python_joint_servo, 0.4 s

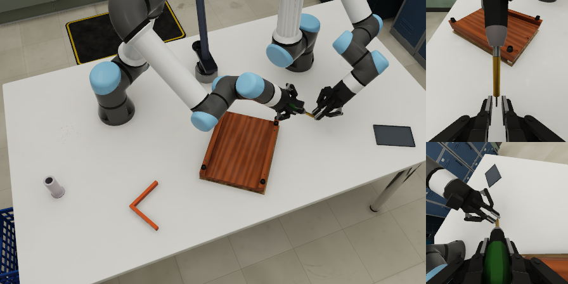R joints 36 22 108 160 55 9, 420 181 185, -2 71 -71, 60 -56 -57, 28. L joints -29 -5 140 113 56 55, 419 309 90, 0 -64 -77, -100 0 0, 16. Camera 1102 -385 1228, -52 19 -83, 35 94 0
right.servo_j([0.632, 0.385, 1.883, 2.790, 0.955, 0.152])
right.gripper.move(0.028)
left.servo_j([-0.499, -0.085, 2.436, 1.969, 0.974, 0.956])
left.gripper.move(0.016)

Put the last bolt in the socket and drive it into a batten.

right.servo_j([0.617, 0.359, 1.894, 2.769, 0.947, 0.138])
right.gripper.move(0.000)
left.servo_j([-0.518, -0.110, 2.417, 1.913, 0.981, 0.936])
